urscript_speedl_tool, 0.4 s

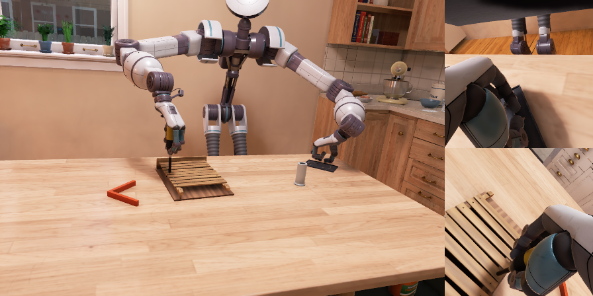R -168 397 1284, -12 99 6, 58 12 -80, 20, tips 22 39 153, 34 78 154, 9 80 154. L 534 522 1626, 9 98 15, 85 0 -53, 0, tips 24 -44 133, 27 -73 135, 9 -55 92. Base. Camera 539, 2 29 96, 100 -8 0

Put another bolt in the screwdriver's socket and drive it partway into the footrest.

speedl(in_tool([0.000, 0.000, 0.000, 0.00, 0.00, 0.00]), a=5) # right
rq_move(245) # right
set_thumb([0.000, 0.000, 0.000]) # right
set_index([0.000, 0.000, 0.000]) # right
set_middle([0.000, 0.000, 0.000]) # right
speedl(in_tool([0.007, 0.002, 0.009, 0.00, 0.00, -0.01]), a=5) # left
rq_move(255) # left
set_thumb([0.000, 0.000, 0.000]) # left
set_index([0.000, 0.000, 0.000]) # left
set_middle([0.000, 0.000, 0.002]) # left
set_base([0.000, 0.000, 0.000])
